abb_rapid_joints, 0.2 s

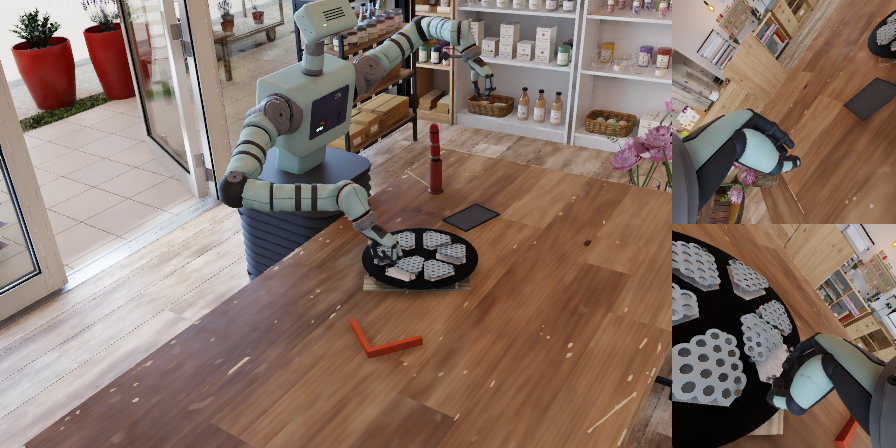R joints 40 73 -37 108 70 -67 60, 537 -329 53, -3 0 -100, 100 9 -3, 7, tips 15 25 91, 15 54 91, 5 36 62. L joints 58 105 -28 121 115 -76 55, 469 332 296, 0 1 -100, -98 18 0, 10, tips 13 -27 105, 18 -51 105, 3 -50 105. Torso joints 187. Base. Camera 1396 -1573 1007, -55 68 -48, 80 60 -7
T_ROB_R: MoveAbsJ [40.2,73.5,-37.0,108.0,70.2,-67.2,59.9], vmax, fine, tool0;
T_ROB_R: g_MoveTo 7.1;
T_ROB_R: Set_thumb [14.9,25.4,90.7];
T_ROB_R: Set_index [14.8,54.0,91.3];
T_ROB_R: Set_middle [5.2,36.1,62.2];
T_ROB_L: MoveAbsJ [57.9,105.4,-27.8,121.4,114.6,-76.1,54.6], vmax, fine, tool0;
T_ROB_L: g_MoveTo 10.4;
T_ROB_L: Set_thumb [12.9,-27.5,104.9];
T_ROB_L: Set_index [17.9,-50.6,105.3];
T_ROB_L: Set_middle [3.4,-50.3,105.1];
Set_torso [186.7];
Set_base [0.0,0.0,0.0];

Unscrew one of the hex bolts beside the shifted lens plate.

T_ROB_R: MoveAbsJ [40.9,71.7,-37.6,109.4,66.4,-74.8,74.4], vmax, fine, tool0;
T_ROB_R: g_MoveTo 7.7;
T_ROB_R: Set_thumb [14.8,24.4,89.9];
T_ROB_R: Set_index [14.7,54.1,91.4];
T_ROB_R: Set_middle [5.1,36.3,62.1];
T_ROB_L: g_MoveTo 10.2;
T_ROB_L: Set_thumb [12.8,-27.6,104.9];
T_ROB_L: Set_index [18.1,-51.0,105.0];
T_ROB_L: Set_middle [3.4,-50.4,105.2];
Set_base [0.0,0.1,0.0];
